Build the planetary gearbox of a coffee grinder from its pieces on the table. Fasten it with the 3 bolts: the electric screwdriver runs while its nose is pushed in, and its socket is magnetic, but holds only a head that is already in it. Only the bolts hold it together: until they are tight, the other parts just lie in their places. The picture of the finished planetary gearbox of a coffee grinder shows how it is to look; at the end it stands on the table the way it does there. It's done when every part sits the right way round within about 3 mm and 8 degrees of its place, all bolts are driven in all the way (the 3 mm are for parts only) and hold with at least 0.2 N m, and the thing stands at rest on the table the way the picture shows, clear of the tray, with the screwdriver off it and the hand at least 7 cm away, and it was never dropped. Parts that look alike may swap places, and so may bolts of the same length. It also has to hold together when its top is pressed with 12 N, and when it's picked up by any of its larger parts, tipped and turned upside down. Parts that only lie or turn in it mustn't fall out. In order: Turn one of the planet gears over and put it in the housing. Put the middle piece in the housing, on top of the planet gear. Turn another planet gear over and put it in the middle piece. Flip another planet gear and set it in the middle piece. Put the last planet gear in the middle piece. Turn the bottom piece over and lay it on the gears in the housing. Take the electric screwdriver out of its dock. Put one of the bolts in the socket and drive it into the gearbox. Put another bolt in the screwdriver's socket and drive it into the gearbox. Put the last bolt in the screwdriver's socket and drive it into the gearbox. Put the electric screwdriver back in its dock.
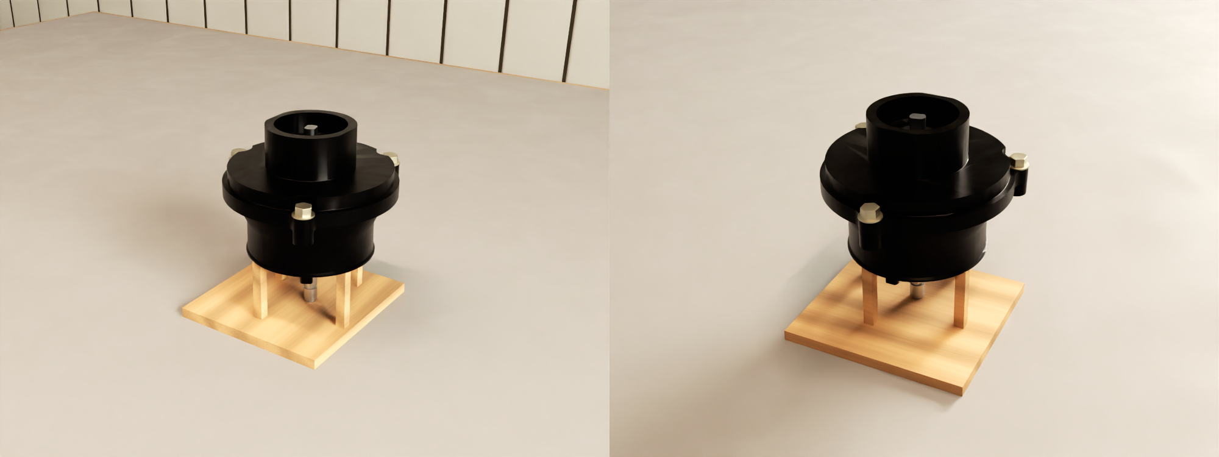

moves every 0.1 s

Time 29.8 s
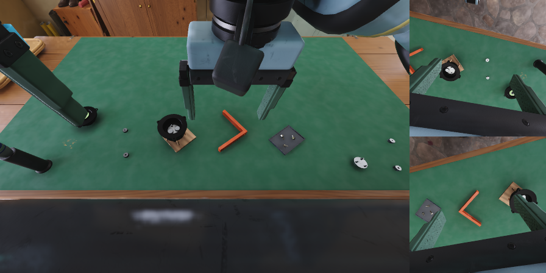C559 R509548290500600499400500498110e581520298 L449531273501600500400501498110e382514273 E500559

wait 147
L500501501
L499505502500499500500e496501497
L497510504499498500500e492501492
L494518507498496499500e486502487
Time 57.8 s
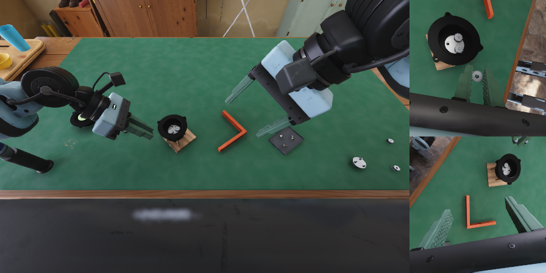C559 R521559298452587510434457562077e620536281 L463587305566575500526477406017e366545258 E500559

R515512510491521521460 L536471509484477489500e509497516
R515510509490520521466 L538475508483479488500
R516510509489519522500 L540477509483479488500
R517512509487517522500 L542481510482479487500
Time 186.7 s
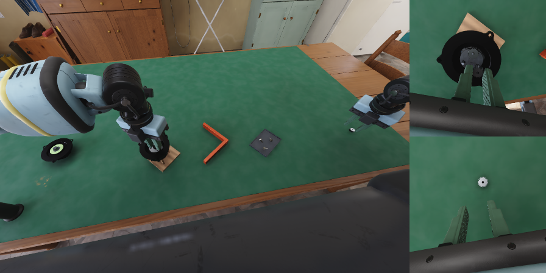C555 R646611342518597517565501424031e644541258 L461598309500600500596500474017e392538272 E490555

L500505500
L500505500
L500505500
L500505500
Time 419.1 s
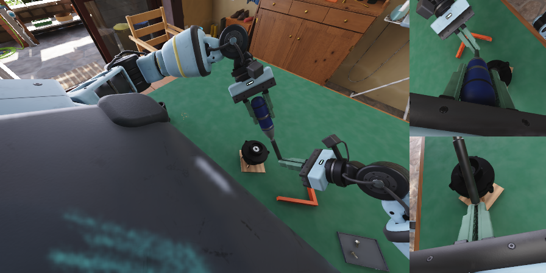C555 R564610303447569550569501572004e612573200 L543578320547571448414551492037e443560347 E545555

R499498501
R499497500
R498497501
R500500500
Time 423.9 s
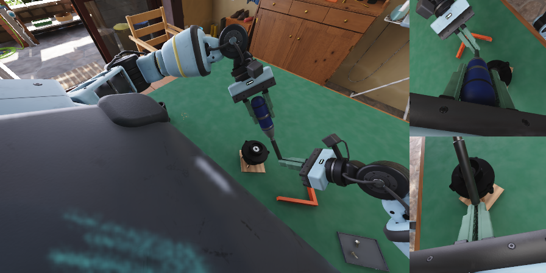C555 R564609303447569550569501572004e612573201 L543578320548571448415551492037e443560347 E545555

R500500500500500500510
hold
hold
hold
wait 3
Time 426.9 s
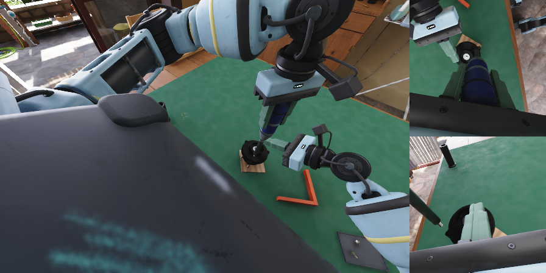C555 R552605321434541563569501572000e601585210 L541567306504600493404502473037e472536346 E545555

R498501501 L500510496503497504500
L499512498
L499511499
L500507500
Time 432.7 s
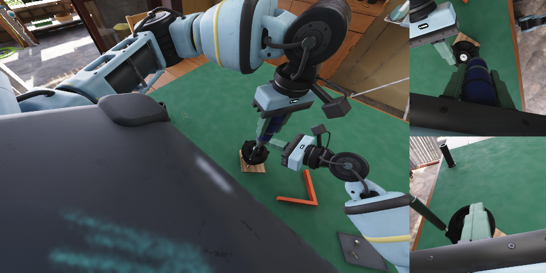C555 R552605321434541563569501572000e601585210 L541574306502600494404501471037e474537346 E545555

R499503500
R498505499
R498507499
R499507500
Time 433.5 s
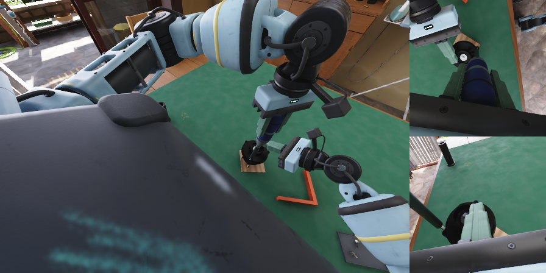C555 R552609321434540564569501572000e600587210 L541574306502600494404501471037e474537346 E545555

R500510499
hold
hold
hold
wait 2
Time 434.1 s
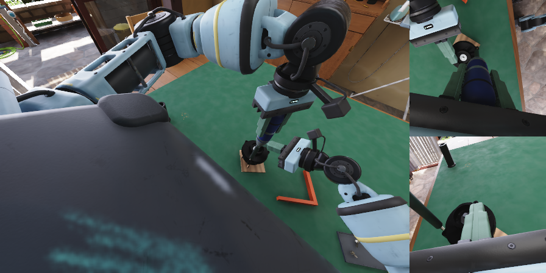C555 R552609321434539564570500572000e599588210 L541574306502600494404501471037e474537346 E545555

R500511499e497505500
Le500496500
hold
R500511498 L501498501
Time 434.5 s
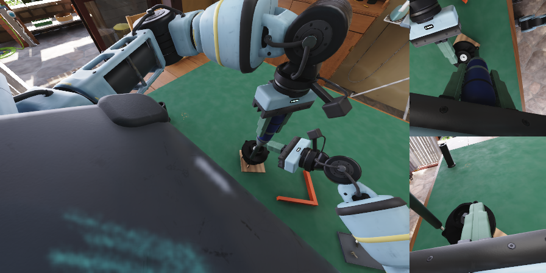C555 R552609321434539564570500572000e599589210 L541574306502600494404501471037e474536346 E545555

hold
L500501500
L499502500
L499503499
L500504499
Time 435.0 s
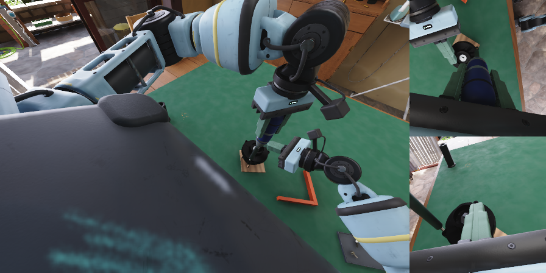C555 R552609321434539564570500572000e599589209 L540575305502600494404501471037e473536346 E545555

L501505500
L501504500
L501504500
L501504500
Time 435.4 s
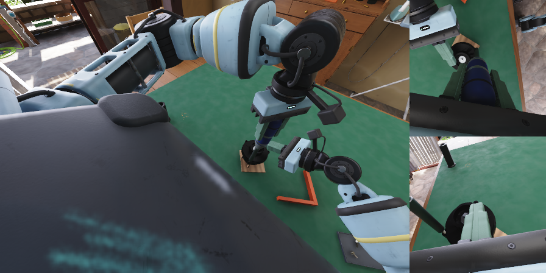C555 R552609321434539564570500572000e599589209 L541577305502600494404500471037e474537346 E545555

L501504501
L501503501
L501502501
L500501501
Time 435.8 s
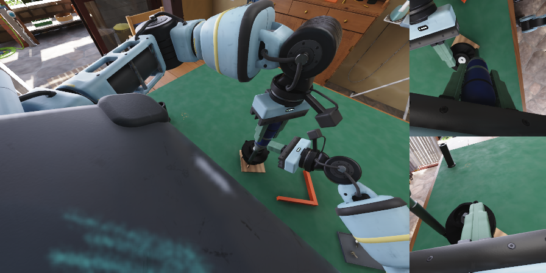C555 R552609321434539564570500572000e599589209 L541579305502600494404500471037e474538346 E545555

L500499501
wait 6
R500512499 L501500501
L501502501
L501505501
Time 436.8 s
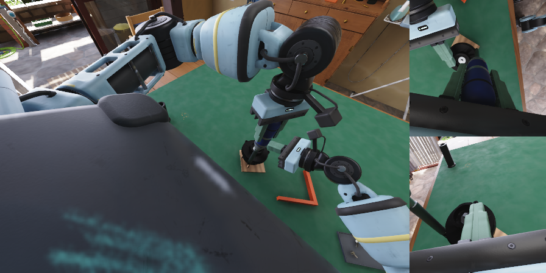C555 R552609321434539564570500572000e599589210 L541579305502600494404500471037e474539346 E545555

L501507501
hold
hold
hold
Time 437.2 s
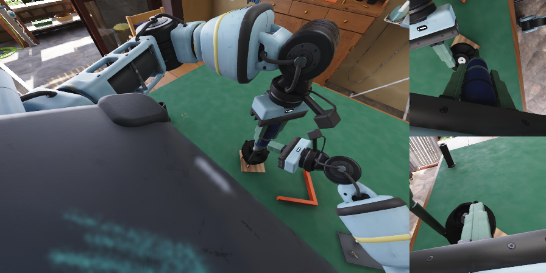C555 R552609321434539564570500572000e599589210 L541580305502600494404500471037e474539346 E545555

L500504501
L500505501
hold
L501505501
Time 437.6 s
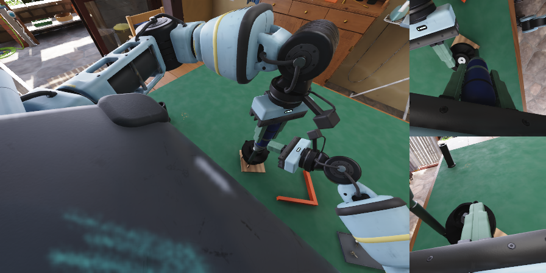C555 R552609321434539564570500572000e599589210 L541580305502600494404501471037e474539346 E545555

hold
hold
L501505501
hold
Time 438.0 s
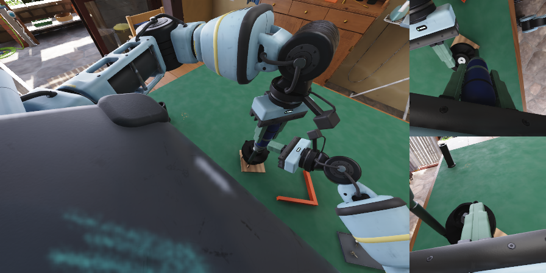C555 R552609321434539564570500572000e599589210 L541580305502600494404500471037e474539346 E545555

hold
L500505501
hold
hold
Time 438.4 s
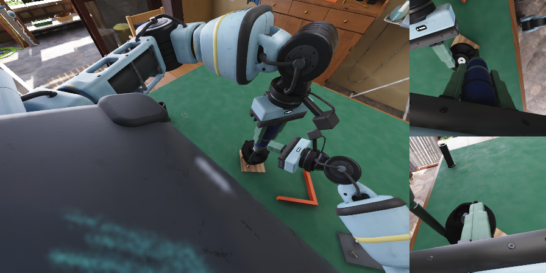C555 R552609321434539564570500572000e599589210 L541580305502600494404501471037e474539346 E545555

L501505501
hold
L501506501
hold
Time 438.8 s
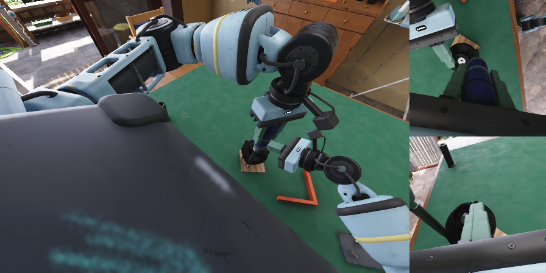C555 R552609321434539564570500572000e599589210 L541581305502600494404500471037e474539346 E545555

hold
hold
hold
hold
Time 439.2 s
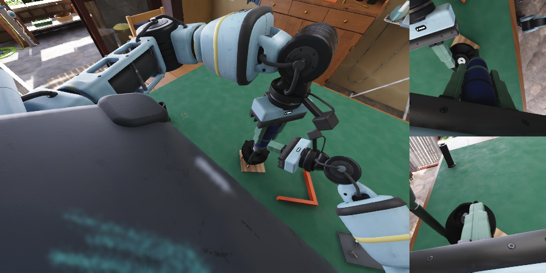C555 R552609321434539564570500572000e599589210 L541581305502600494404500471037e474540346 E545555

L500505501
hold
L501506501
hold
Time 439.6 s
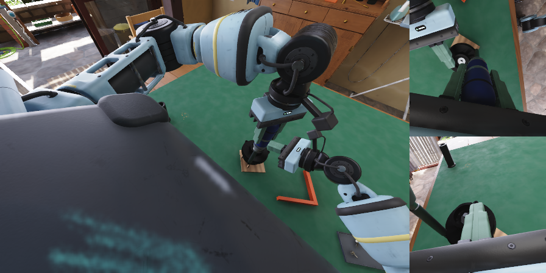C555 R552609321434539564570500572000e599589210 L541581305502600494404501471037e474540346 E545555

hold
hold
hold
hold
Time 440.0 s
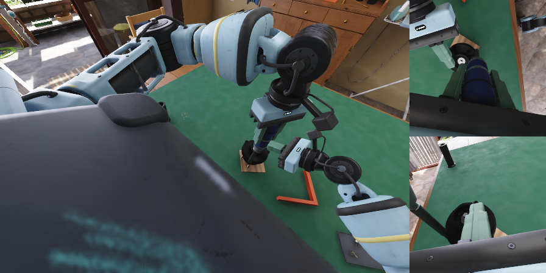C555 R552609321434539564570500572000e599589210 L541581305502600494405500470037e474540346 E545555

hold
hold
hold
hold
Le506541495
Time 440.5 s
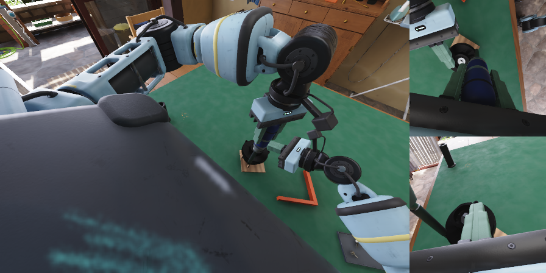C555 R552609321434539564570500572000e599589210 L541581305502600494404500471037e474540346 E545555

hold
hold
hold
hold
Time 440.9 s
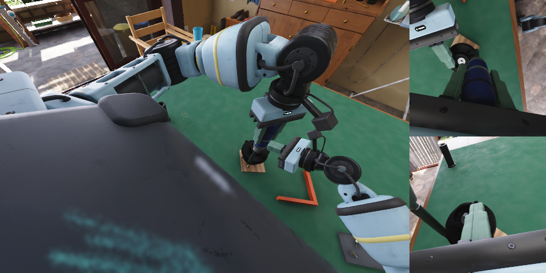C555 R552609321434539564570500572000e599589210 L541581305502600494404500471037e476549345 E545555

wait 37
R500511499
R501510499 L501504501e498497501
R501508499 L501502501e498492502
R501506499 L500499501e498490502
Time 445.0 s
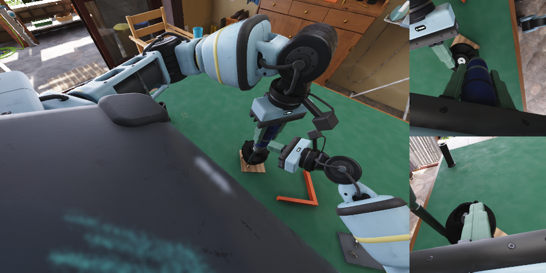C555 R552608321434539564570500572000e599588209 L541581305502600494404500471037e475547345 E545555

R502502497 L500495501e498487502
R505497494 L500489501e498481501
R508492491 L501482500e499478500
R512488487498500499500 L501479499e501478500
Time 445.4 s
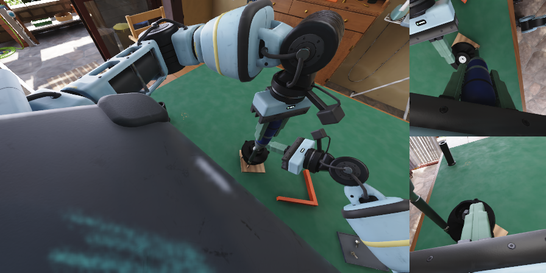C555 R554607319434541563569501572000e601587207 L541577305503600494404501471037e474540345 E545555

R517493482496501500500 L500483499e501481500
R522498478492503500500 L500485500e499483500
R526502473487505500500 L500488501
R528510468482508499500 L500494500
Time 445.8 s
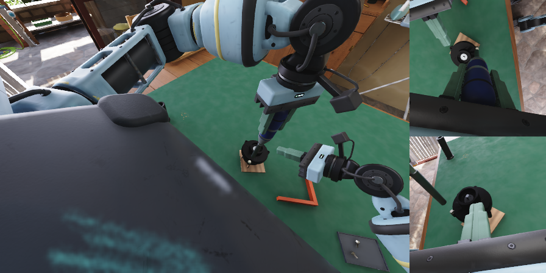C555 R563605309437549561573509568000e607581199 L541570305502600494404501471037e474533345 E545555

R529516465479510499500
R529517464477511499500
R529519462477512498514
R530519462478514497500
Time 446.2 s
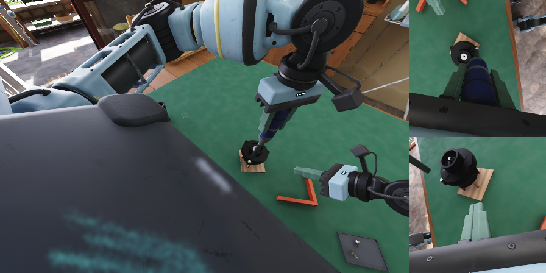C555 R576612293448569551583527549000e614573189 L541569305502600494404501471037e474533345 E545555

R531519462478515497500
R532519461479515496500
R534519462480516495500
R534518463480517495500e505486485
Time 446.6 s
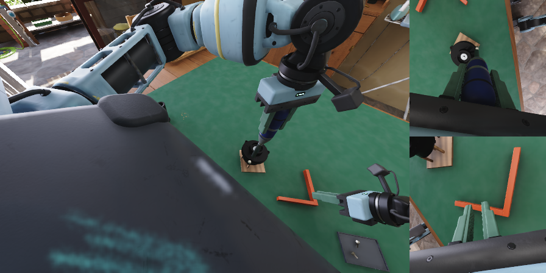C555 R591620277464586536593532518014e617568180 L541569305502600494404501471037e474533345 E545555

R532518463481517494500
R532518462482517493500
R531518461483518492500
R530516462484519491500
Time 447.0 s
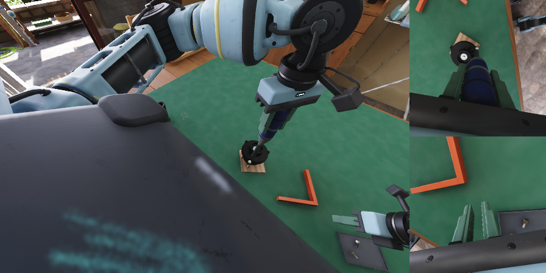C555 R605628260481596519596522484014e618564174 L541569305502600494404501471037e474533345 E545555

R527514465486517491500
R525512470488515491500
R520509477491512493500
R513505484494508495500
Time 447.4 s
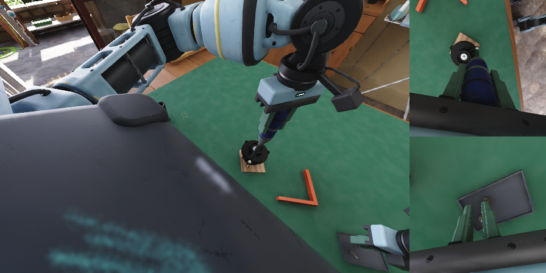C555 R616634247496600504591505460014e618562170 L541569305502600494404501471037e474533345 E545555

R507503490496505497500
hold
hold
R500500500
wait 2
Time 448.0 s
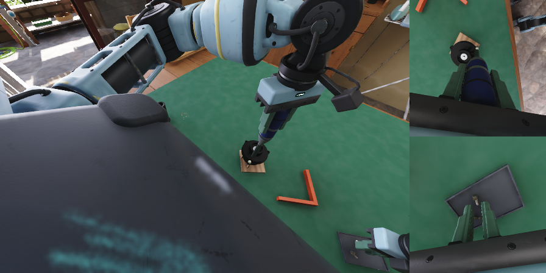C555 R618634245498600500590502456014e618562169 L541570305502600494404501471037e474533345 E545555

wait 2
R500500500500500500496
R500502500500499500500
R499504500500498500500
R499506499500497500500
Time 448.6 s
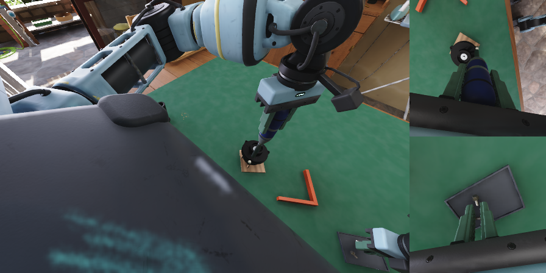C555 R618635245498600500590502456010e618563169 L541570305502600494404501471037e474533345 E545555

R499507499500497500500
R499506499
R500504499
hold
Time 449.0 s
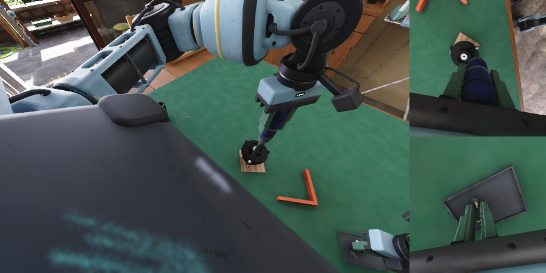C555 R618637244498600500591502459010e618564169 L541570305502600494404501471037e474533345 E545555

hold
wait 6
R500501500
hold
R499502500
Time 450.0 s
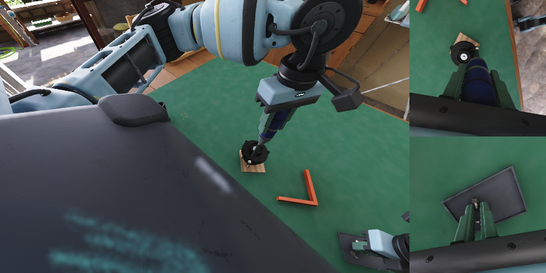C555 R618638244498600500591502459010e618564169 L541570305502600494404501471037e474533345 E545555

R499503500
R500503500
R500503500
R500502500e501497501
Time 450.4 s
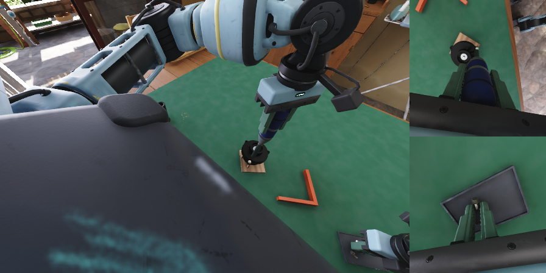C555 R618639244499600500591501459010e618564169 L541570305502600494404501471037e474533345 E545555

R500500500e500500500
hold
hold
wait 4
R500500500500500500490
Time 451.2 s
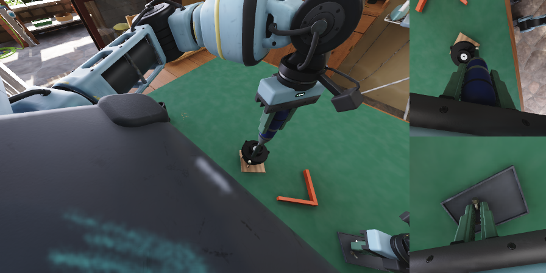C555 R618639244499600500591501459010e618564169 L541570305502600494404501471037e474533345 E545555

hold
hold
hold
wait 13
R500497500
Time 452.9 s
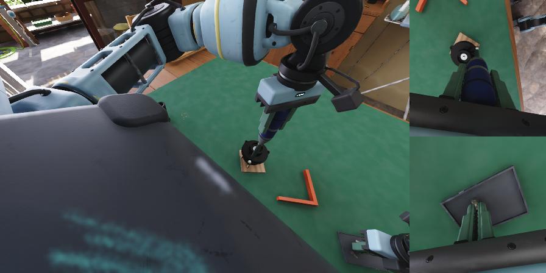C555 R618639244499600500591501459004e618564169 L541570305502600494404501471037e474533345 E545555

R500493500
R499488501501498500500
R496484504501497501500
R491481510502494502500
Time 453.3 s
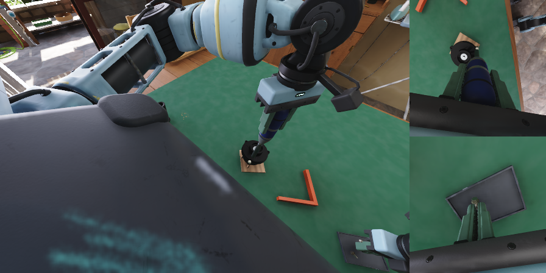C555 R617634245498600501592502461004e618562169 L541570305502600494404501471037e474533345 E545555

R485480516504490503500
R479481523506485504500
R475484528508481505500
R472486531509479506500
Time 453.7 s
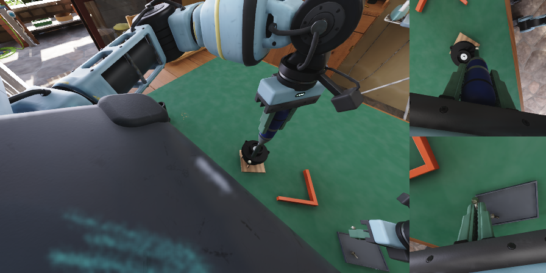C555 R608626254491599509598510483004e619562173 L541570305502600494404501471037e474533345 E545555

R471486532510479506500 L500498501499501499500
R470487532511479505500 L500496504497502496500
R469487532511479504500e500502520 L499494508494504494500
R470487533512480503500 L498492514491507490500
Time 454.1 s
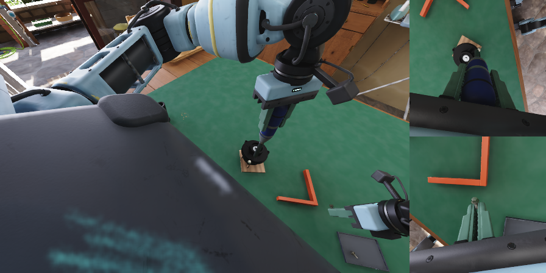C555 R595620268479596519597518517004e618563182 L541568307507599489403504475037e470535347 E545555

R471486533512480502500 L498492519488509485500
R470486532513480502500 L498496522486510482500
R469486532514481502500 L498501524485511480500
R470487532514482501500 L499507522486511479500
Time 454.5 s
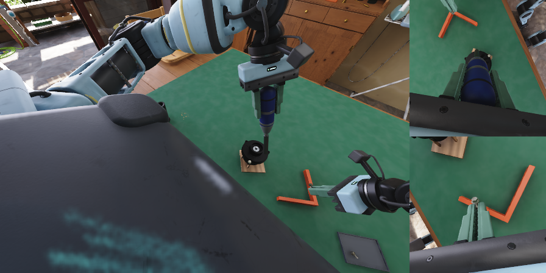C555 R583614281470591528588515545004e617565191 L540566314526592470404523485037e453544349 E545555

R471487532514482501500 L500512519487510480500
R474492529512484500500 L502516513490508484500
R477498524510488500500 L504517506493506487500
R482503518507492500500 L506516499496503492500
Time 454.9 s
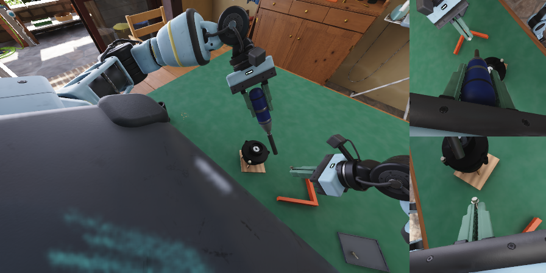C555 R571610294461584537573505568004e614568200 L540572321544575451412547492037e442555348 E545555

R487507513505496500500e495504510 L506513496498501497500e499506498
R492508508 L505508495500501499500
R496507504 L503505496
R498504501 L502502497
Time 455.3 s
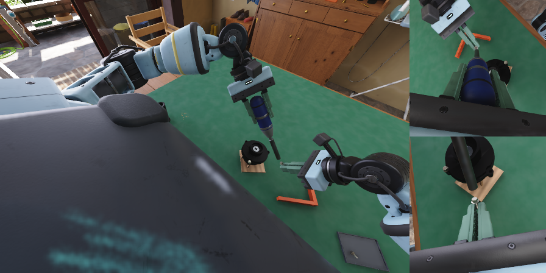C555 R565613299458582539570501572004e612570204 L543578320547572448414551493037e442557347 E545555

R499501500500500500500
hold
hold
hold
L500499500499500499500
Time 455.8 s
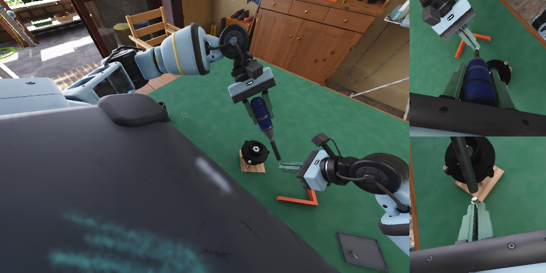C555 R565614299458582539570501572004e612571204 L543578320547572448414551493037e442557347 E545555

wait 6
L499499500500500500500
hold
L500499500
hold
hold
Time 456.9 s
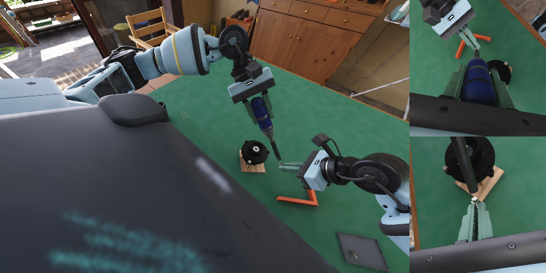C555 R565614299458582539570501572004e612571204 L543579320547571448414551493037e442558347 E545555

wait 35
R500499501
R500498502
R499497503
R499496503
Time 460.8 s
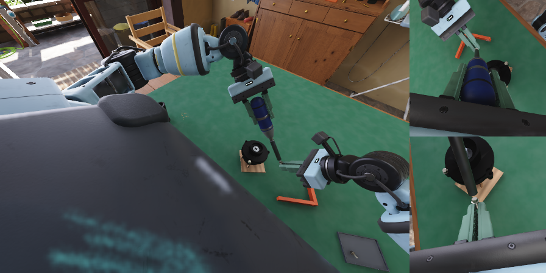C555 R565613300458582539570501572004e611570205 L543579320547571448414551493037e442558347 E545555

R499496503
R499496502
R498497502
R497497502
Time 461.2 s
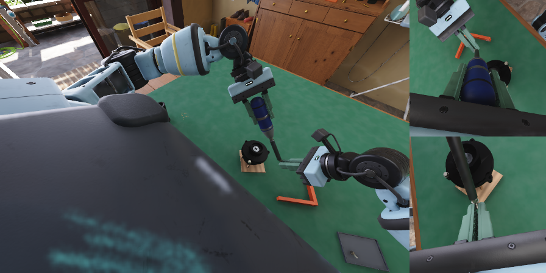C555 R565611301458582539570501572004e611570206 L543578320547571448414551493037e442558347 E545555

R498497502
R500499500
R501500499
hold
